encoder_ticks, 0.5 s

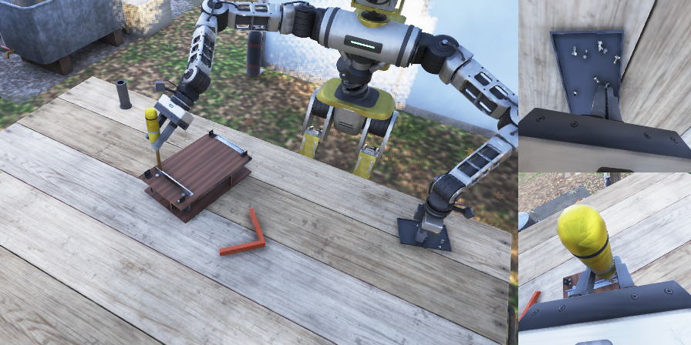R joints 98 60 -113 87 45 -45 72, 624 -428 205, 73 -26 -63, -34 -94 -1, 33. L joints 64 63 -88 92 -103 69 124, 427 358 15, 0 0 -100, 100 6 0, 2. Torso joints 402. Base. Camera 1273 182 921, -66 -28 -70, -44 90 6
3165,2736,762,3034,2565,1535,2866,33,2772,2764,1052,3090,876,2839,3461,2,402,0,0,2048

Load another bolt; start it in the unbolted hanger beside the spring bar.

3159,2736,760,3031,2566,1539,2868,24,2782,2772,1058,3105,881,2856,3464,0,402,0,0,2048
